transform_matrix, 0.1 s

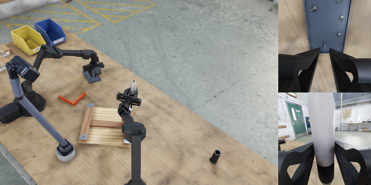R 508 -36 212, 91 41 0, 41 -91 1, 32. L 535 370 42, 0 0 -100, 92 -38 0, 20. Camera -453 -778 1339, 59 43 -69, 66 -74 10
right matrix: -0.005 0.413 0.911 0.508 0.009 -0.911 0.413 -0.036 1.000 0.010 0.001 0.212; gripper: 0.032
left matrix: 0.381 0.925 0.001 0.535 0.925 -0.381 0.002 0.370 0.003 0.000 -1.000 0.042; gripper: 0.020

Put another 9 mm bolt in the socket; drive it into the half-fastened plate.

right matrix: -0.005 0.413 0.911 0.508 0.009 -0.911 0.413 -0.036 1.000 0.010 0.001 0.209; gripper: 0.021
left matrix: 0.382 0.924 0.003 0.535 0.924 -0.382 0.005 0.371 0.005 0.001 -1.000 0.040
